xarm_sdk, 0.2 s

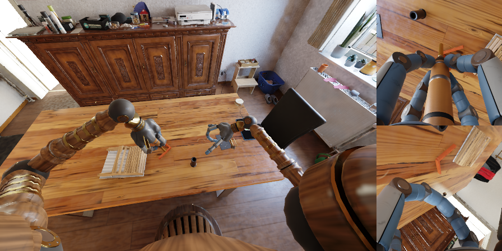R 578 -214 218, 12 78 -61, 36 54 76, 0, tips 0 -7 162, 132 0 169, 0 7 162, -132 0 169. L 482 97 391, 9 -25 -96, -87 45 -19, 23, tips 0 25 178, 22 -1 179, 0 -18 180, -21 -1 178. Base. Camera 110 -12 991, 61 -9 -79, -14 -99 0
right.set_servo_cartesian([577.8, -214.1, 218.3, 128.7, -12.3, 161.3])
right.set_gripper_position(0)
right.move_thumb(0.0, -6.8, 161.8)
right.move_index(132.0, -0.1, 168.8)
right.move_middle(0.2, 6.9, 161.8)
right.move_ring(-131.7, -0.2, 169.0)
left.set_servo_cartesian([482.1, 96.8, 391.3, -168.7, -10.3, -119.1])
left.set_gripper_position(102)
left.move_thumb(0.0, 24.8, 177.9)
left.move_index(21.9, -0.5, 178.6)
left.move_middle(-0.4, -18.3, 179.6)
left.move_ring(-20.8, -0.9, 178.4)
base.move(0.0, 0.0, 0.0)

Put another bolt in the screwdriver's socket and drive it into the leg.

right.set_servo_cartesian([564.9, -177.5, 230.2, 121.8, -33.2, 152.9])
right.move_thumb(0.0, -5.8, 160.9)
right.move_index(133.0, -0.1, 167.8)
right.move_middle(0.2, 4.9, 160.7)
right.move_ring(-133.7, -0.2, 167.0)
left.set_servo_cartesian([481.9, 96.8, 392.3, -168.7, -10.2, -119.1])
left.set_gripper_position(37)
left.move_thumb(-3.0, 6.8, 167.9)
left.move_index(-14.1, -1.4, 152.6)
left.move_middle(-0.4, 10.5, 161.6)
left.move_ring(11.1, -3.9, 157.4)
base.move(0.0, -0.1, 0.0)
